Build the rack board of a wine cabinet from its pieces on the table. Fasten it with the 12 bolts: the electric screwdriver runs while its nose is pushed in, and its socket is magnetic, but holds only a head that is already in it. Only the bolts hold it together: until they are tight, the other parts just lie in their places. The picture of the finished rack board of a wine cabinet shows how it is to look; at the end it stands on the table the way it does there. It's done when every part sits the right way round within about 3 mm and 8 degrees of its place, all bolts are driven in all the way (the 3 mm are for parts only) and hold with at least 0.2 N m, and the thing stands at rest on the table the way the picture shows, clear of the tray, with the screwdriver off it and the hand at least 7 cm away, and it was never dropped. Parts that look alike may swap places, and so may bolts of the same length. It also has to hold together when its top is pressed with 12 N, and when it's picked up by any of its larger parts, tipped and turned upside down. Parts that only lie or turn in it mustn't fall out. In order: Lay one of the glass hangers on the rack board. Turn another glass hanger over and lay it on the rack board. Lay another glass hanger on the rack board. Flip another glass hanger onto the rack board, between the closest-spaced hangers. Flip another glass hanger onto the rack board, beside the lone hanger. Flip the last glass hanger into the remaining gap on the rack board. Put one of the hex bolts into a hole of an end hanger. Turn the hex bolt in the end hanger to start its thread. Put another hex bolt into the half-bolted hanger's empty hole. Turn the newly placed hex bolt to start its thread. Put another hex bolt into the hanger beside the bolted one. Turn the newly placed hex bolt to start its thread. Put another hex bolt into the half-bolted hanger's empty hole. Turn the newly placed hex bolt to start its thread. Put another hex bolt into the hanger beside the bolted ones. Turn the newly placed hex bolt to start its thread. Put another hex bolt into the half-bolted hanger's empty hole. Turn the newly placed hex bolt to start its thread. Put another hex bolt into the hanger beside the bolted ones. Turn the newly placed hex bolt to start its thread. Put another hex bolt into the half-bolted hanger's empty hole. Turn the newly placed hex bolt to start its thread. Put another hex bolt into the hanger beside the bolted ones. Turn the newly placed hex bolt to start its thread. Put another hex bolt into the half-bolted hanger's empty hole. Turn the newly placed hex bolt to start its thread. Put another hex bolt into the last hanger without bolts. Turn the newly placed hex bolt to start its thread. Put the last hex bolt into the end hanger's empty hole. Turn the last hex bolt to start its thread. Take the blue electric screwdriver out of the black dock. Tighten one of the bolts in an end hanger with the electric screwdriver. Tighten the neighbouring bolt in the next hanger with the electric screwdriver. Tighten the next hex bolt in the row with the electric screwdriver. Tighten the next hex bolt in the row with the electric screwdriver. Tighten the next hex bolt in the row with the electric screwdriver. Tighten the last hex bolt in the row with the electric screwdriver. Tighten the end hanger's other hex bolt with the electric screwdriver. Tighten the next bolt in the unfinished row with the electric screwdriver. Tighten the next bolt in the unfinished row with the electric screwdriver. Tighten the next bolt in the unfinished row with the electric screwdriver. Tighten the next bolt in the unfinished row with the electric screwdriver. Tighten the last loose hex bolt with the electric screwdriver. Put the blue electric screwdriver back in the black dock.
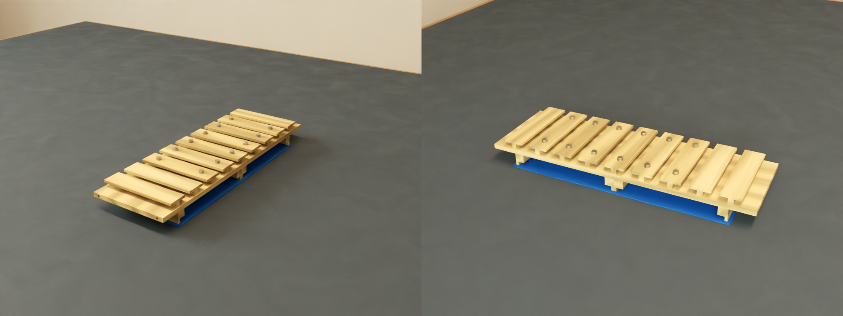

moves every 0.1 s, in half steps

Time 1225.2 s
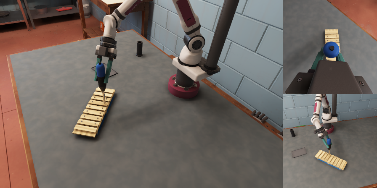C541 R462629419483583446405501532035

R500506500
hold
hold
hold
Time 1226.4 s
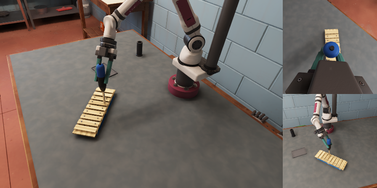C541 R462629419483582446405501532035

R500506500
hold
hold
R500506500
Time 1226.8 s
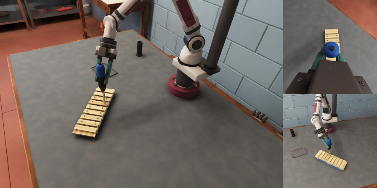C541 R462629419483582446405501532035

hold
hold
R500506500
hold
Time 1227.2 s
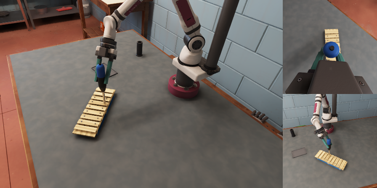C541 R462630419483582446405501532035

hold
R500506500
hold
hold
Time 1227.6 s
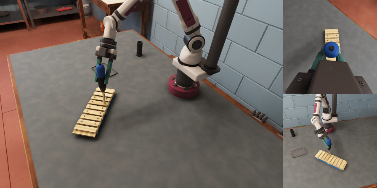C541 R462630419483582446405501532035

R500506500
hold
hold
R500506500
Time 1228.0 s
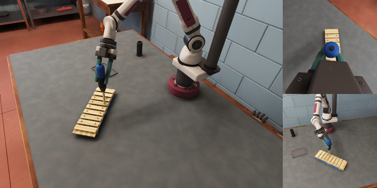C541 R462630419483582446405501532035

hold
hold
R500506500
hold
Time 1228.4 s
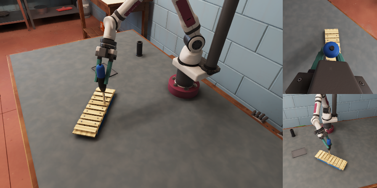C541 R462630419483582446405501532035

hold
R501506498
hold
R500506500
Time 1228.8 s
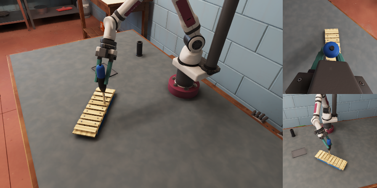C541 R462630419483583446405501532035

hold
hold
R500504500502502501500
hold
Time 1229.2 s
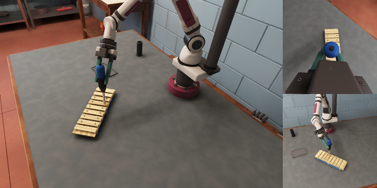C541 R462630419483583446405501533035

R500506500
hold
hold
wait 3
R500502500
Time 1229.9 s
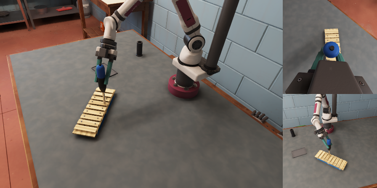C541 R462630419483583446405501533035

R500498500502498501500
R500498500502492501500
R500500500500486500500
R500498500
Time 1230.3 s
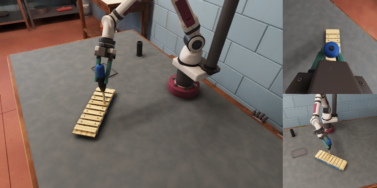C541 R462629419487583445404502527035

R500496500
R501494498
R500492500
hold
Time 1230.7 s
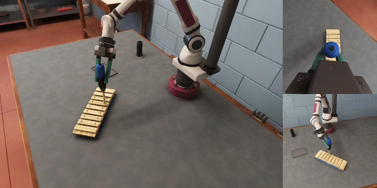C541 R462629419486583446404501526035

hold
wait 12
R500496500
R500492500
R501486503
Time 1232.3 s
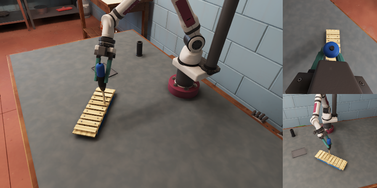C541 R462628419486583445404501526035

R502480511500502500500
R503480520500504500500
R503486525500506500500
R503494525500508500500
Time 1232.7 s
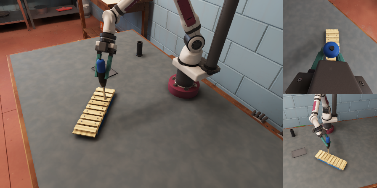C541 R462625423485583446404501529035

R505500521501508498500
R502502516
R500500511500502500500
hold
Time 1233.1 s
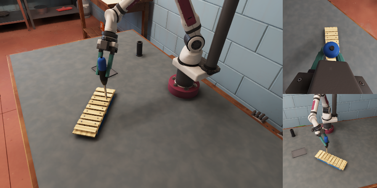C541 R463625426483583447405502532035

hold
hold
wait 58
R502500501
R503504503
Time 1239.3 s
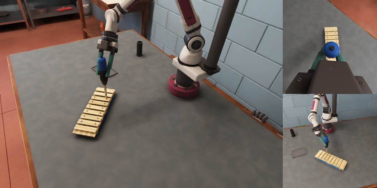C541 R463625426483583447405501533035

R502508505
R500508504
R501506503
hold
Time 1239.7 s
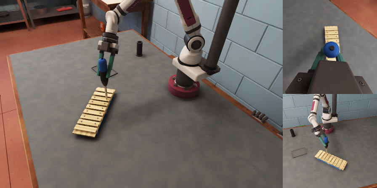C541 R463627427483583447405501533035

R500502500
hold
R500502500
R500502500500500500500
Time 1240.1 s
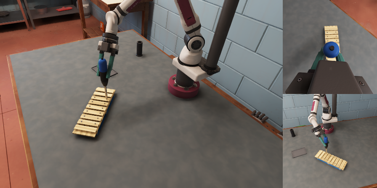C541 R463628427483583447405501533035

hold
R500504500
hold
R500506500
hold
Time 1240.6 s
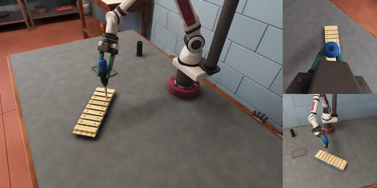C541 R463628427483583447405501533035

hold
R500504500
R500506500
hold
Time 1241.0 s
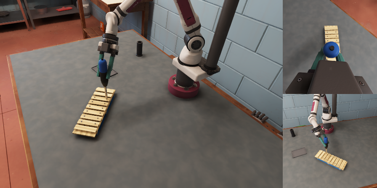C541 R463628427483583447405501533035

hold
R500504500
R500506500
hold
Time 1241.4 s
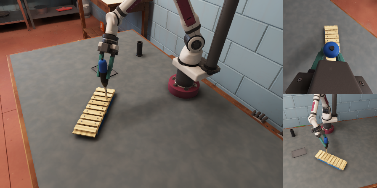C541 R463629427483583447405501533035

hold
hold
hold
R500506500
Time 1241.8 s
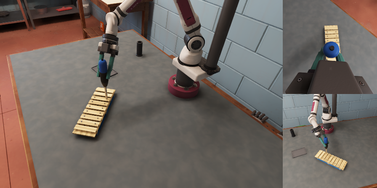C541 R463629427483583447405501533035

hold
hold
hold
hold
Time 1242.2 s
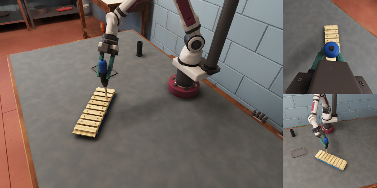C541 R463629427483583447405501533035

hold
R501506498
hold
hold
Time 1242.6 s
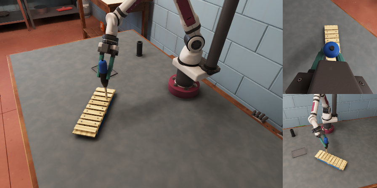C541 R463629427483583447405501533035

hold
R500506500
hold
hold
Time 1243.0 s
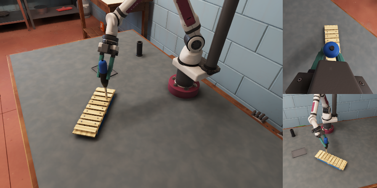C541 R463629427483583447405501533035

hold
hold
R500506500
hold
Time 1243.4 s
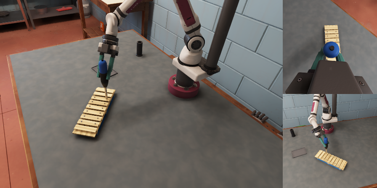C541 R463629427483583447405501533035

hold
hold
R501506498
hold
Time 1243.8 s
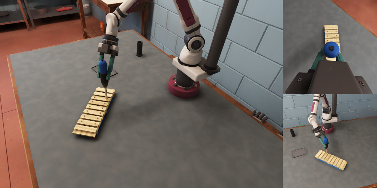C541 R463630427483583447405501533035

hold
R500506500
hold
hold
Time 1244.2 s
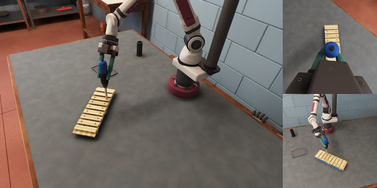C541 R463630427483583447405501533035

hold
hold
R500506500
hold
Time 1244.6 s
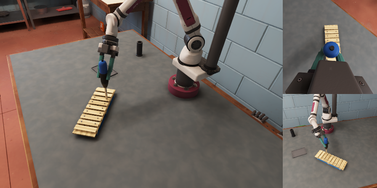C541 R463630427483583447405501533035

hold
R501506498
hold
hold
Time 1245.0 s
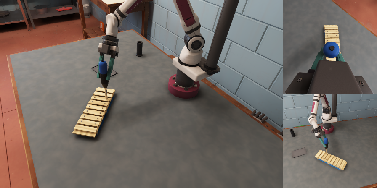C541 R463630427483583447405501533035

R500506500
hold
hold
hold
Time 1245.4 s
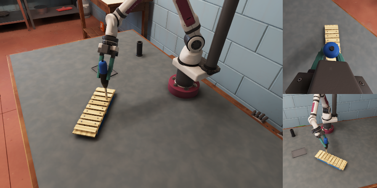C541 R463630427484583447405501531035

R500508500
R500504500
hold
hold
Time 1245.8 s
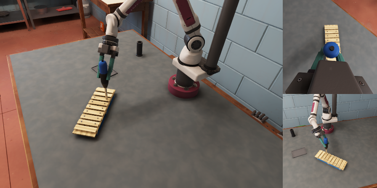C541 R463630427483583447405501532035

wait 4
R501504498
R501500498
R501498498500496500500
R501498498500488500500
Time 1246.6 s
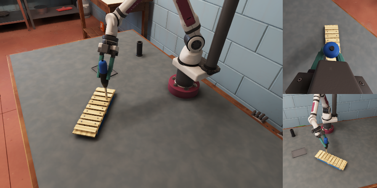C541 R463630427484583447405501531035

R503498499500486500500
R502498501
R500494500
R500492500
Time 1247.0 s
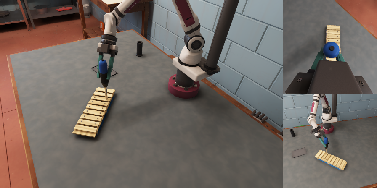C541 R463629427487583446403501526035

R500492500
hold
hold
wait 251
R500488500
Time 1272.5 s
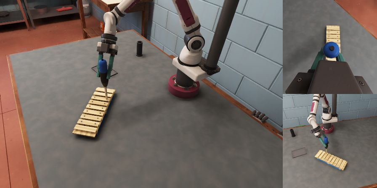C541 R464629427487583446403501526035

R500476500
R504462501499498502500
R507454503501496503500
R510448519504504495500
